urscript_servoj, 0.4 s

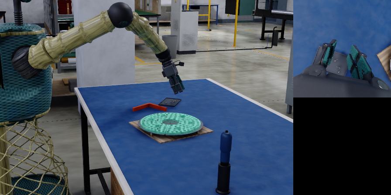R joints 124 29 40 95 -89 -59 -84, 876 -238 92, 34 -26 -90, -59 -81 0, 42. Torso joints 501. Base. Camera -30 -2162 646, 33 90 -27, 94 -35 0
servoj([2.1661, 0.5038, 0.6962, 1.6649, -1.5472, -1.0342, -1.4649])
rq_move(158)
set_torso([0.501])
set_base([0.000, 0.000, 0.0000])

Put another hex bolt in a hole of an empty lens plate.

servoj([2.1125, 0.4345, 0.6977, 1.6206, -1.5976, -0.9979, -1.4161])
